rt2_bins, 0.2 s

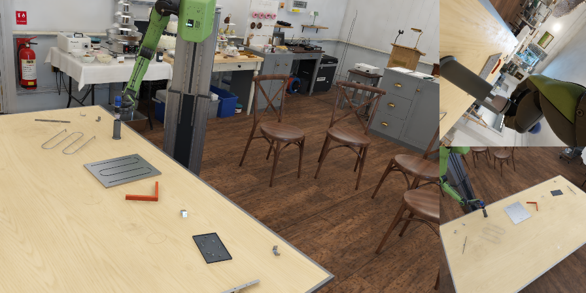R 330 -321 923, 89 -47 0, 47 89 0, 26, tips 17 28 123, 23 70 125, 6 69 124, -10 43 56. Base. Camera 2253 264 1657, -92 -1 -40, -8 99 15

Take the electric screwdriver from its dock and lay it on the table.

0 129 127 145 128 129 137 225 128 128 128 128 128 128 128 128 128 128 128 128 128 128 128
